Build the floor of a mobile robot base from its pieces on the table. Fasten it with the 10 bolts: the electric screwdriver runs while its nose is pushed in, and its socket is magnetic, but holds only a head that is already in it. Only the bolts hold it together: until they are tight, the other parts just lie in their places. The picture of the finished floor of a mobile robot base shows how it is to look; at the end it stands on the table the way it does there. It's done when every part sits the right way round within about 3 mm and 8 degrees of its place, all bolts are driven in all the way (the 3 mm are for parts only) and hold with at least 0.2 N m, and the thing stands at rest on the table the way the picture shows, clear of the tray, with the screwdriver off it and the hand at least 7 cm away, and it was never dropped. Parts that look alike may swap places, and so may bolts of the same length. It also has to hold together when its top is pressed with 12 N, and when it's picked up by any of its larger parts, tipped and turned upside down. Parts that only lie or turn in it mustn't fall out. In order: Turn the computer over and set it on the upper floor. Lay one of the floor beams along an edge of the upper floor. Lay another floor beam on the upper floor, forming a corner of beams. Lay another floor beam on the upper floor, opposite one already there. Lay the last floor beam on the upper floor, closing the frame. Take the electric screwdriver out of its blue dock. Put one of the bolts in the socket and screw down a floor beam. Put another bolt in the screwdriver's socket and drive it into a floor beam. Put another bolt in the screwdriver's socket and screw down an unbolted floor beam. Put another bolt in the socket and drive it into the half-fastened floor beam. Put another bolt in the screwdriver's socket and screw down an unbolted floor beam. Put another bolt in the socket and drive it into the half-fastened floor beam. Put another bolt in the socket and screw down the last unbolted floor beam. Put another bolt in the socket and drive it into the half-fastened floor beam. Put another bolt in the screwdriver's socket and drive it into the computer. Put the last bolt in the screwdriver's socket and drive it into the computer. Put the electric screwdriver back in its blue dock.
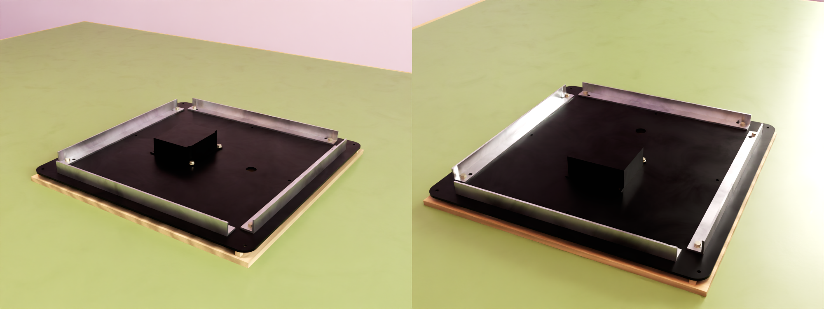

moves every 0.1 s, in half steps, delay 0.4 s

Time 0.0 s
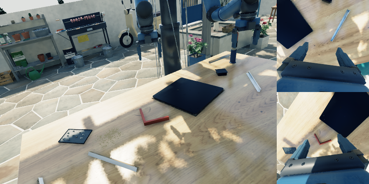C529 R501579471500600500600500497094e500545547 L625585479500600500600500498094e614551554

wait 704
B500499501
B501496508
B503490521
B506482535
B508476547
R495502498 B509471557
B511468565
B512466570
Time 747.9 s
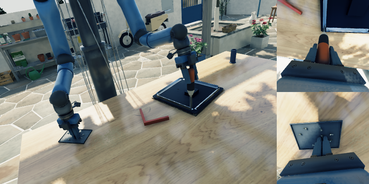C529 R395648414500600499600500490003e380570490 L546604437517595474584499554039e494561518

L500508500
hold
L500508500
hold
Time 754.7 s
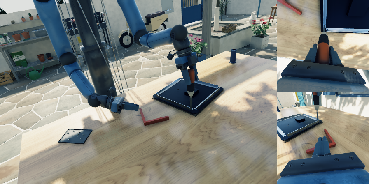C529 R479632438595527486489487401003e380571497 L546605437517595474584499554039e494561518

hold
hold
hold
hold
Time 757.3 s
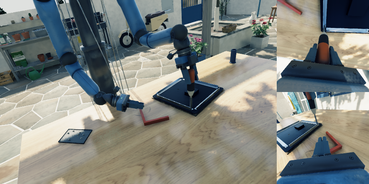C529 R484631440595525482482499402003e382571497 L546604437517595474584499554039e494561518

L447452500500514500500
L421464499500520500500
L406468500500524500500
L405466502500526500500
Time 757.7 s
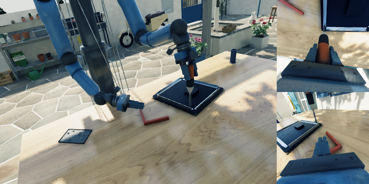C529 R484631440595525482482499402003e382571497 L544596437516595475586499552039e494561517

L408466504500526500500
L410466503501526502500
L411468500499526503500
L410472498498524501500
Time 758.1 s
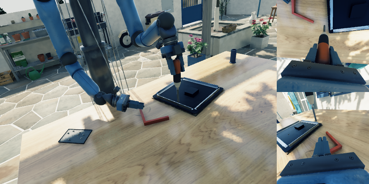C529 R484631440595525482482499402003e382571497 L528589437513595473592499538039e489563519

L408480497500520500500
L408488497500514500500
L421498499
L437506502
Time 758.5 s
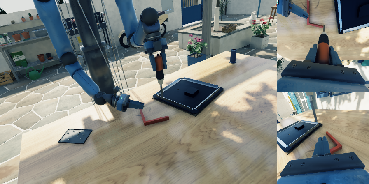C529 R484631440595525482482499402003e382571497 L505582437506595470598499518039e481565521

L462512505
L486512507
L498508505
L499502503
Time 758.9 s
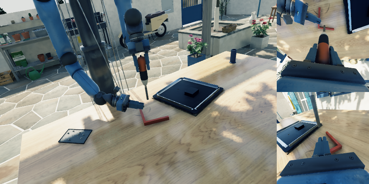C529 R484631440595525482482499402003e382571497 L488581437505595470599499512039e476566523

hold
hold
hold
L501496502
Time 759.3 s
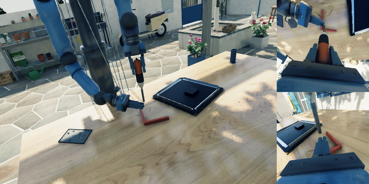C529 R484631440595525482482499402003e382571497 L486584438504595470599499512039e475566525

hold
hold
hold
hold
hold
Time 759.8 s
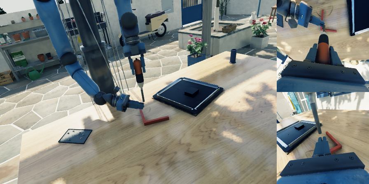C529 R484631440595525482482499402003e382571497 L486584438504595470599499512039e475566525

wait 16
L499492498
L499486496
L499484496
R498498501 L499486496
R491496503
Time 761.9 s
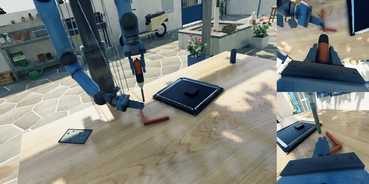C529 R484631440595525482482499402003e382571497 L486584438504595470599499512039e475566525

R478492504498500501500
R458492500489492504500 L500496500
R437498497476484511500
R426506489460474519500
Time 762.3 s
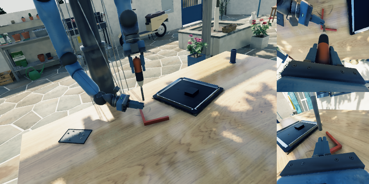C529 R483631440595525482482499402003e381571497 L486581436504595470599499512039e475566523

R419512482447464525500
R416514475443460529500
R413514472444458533500
R411516471448458538500
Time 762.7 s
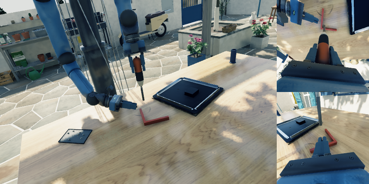C529 R470631439595530488494480402003e377571502 L486581436504595470599499512039e475565522

R408518469451458541500
R405518466455458546500
R400518466460460548500
R400518464466462553500
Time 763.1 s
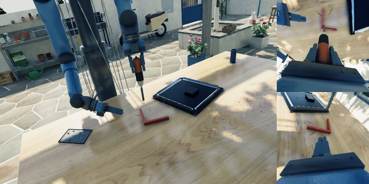C529 R451634433586550500532446423003e377571502 L486581436504595470599499512039e475565522

R400518464471464555500
R399516462476466558500
R398512465481468560500
R403510467488474560500
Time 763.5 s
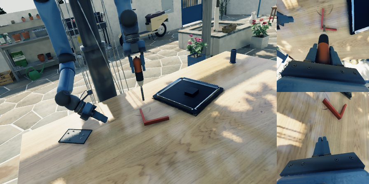C529 R428639426562578504572446456003e378571499 L486581436504595470599499512039e475565522

R414510467492480554500
R434510475495484540500
R456512484498490529500
R478518493499494515500
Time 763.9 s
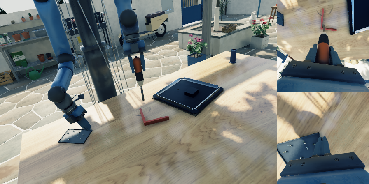C529 R406642418522598501596479481003e379571494 L486581436504595470599499512039e475565522

R494522500
R500520500
R500518500500500500507
hold
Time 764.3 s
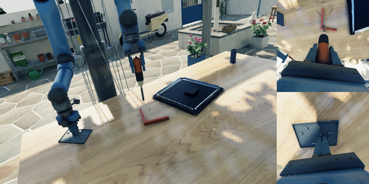C529 R395645414500600501599500490003e380570491 L486581436504595470599499512039e475565522

R501508502
hold
R501508502500500500500
hold
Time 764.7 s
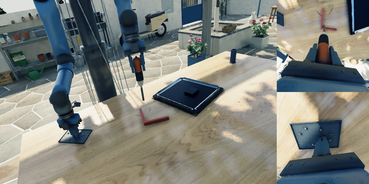C529 R395648414500600500600500490005e380570490 L486581436504595470599499512039e475565522

hold
hold
hold
hold
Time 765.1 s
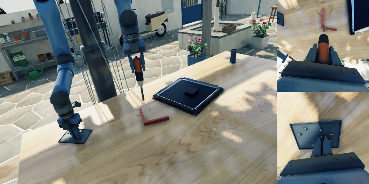C529 R395648414499600500600501490009e380570490 L486581436504595470599499512039e475565522

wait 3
R499502503
R499494503
R499482503500506500500
R499470503500518500500
R498470505502522499500
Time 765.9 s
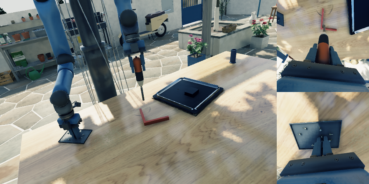C529 R395648414499600500600501490009e380570490 L486581436504595470599499512039e475566522

R498482505499520498500
R499494503499514498500
hold
hold
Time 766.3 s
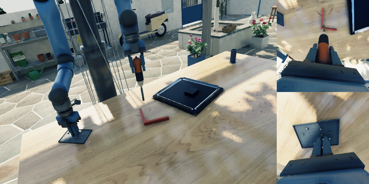C529 R395643414499600501598501480009e379570491 L486581436504595470599499512039e475565522

hold
hold
hold
hold
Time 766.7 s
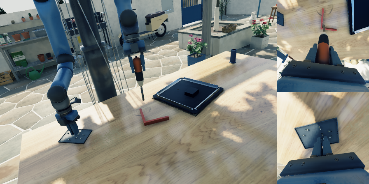C529 R395642415500600500596500474009e379570492 L486581436504595470599499512039e475565522

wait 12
R498502501501502502500
R498510501501504502500
R500518500500506500500
R499522498500506500500
R498522501
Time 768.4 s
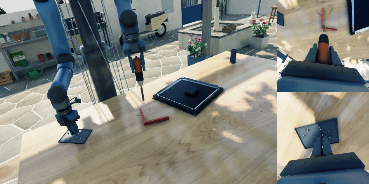C529 R395642415500600500596500474009e379570492 L486581436504595470599499512039e475565522

R498518501498502501500
R498512501
R498506501500500500497
hold
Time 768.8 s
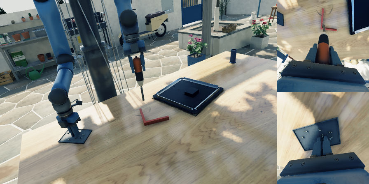C529 R395646415499600501595501470009e380570491 L486581436504595470599499512039e475565522

hold
hold
R499508503502500499497
R499508503
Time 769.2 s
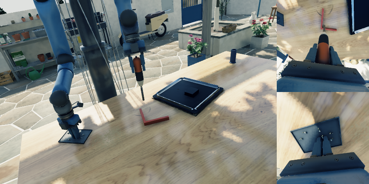C529 R394648415499600500595501469009e380570490 L486581437504595470599499512039e475565522

hold
R499508503501500502507
hold
hold
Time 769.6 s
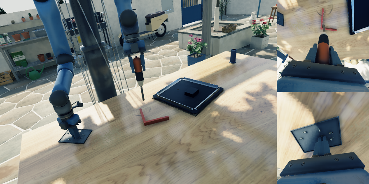C529 R394648414499600500595501469002e380570490 L486581436504595470599499512039e475565522

hold
hold
hold
hold
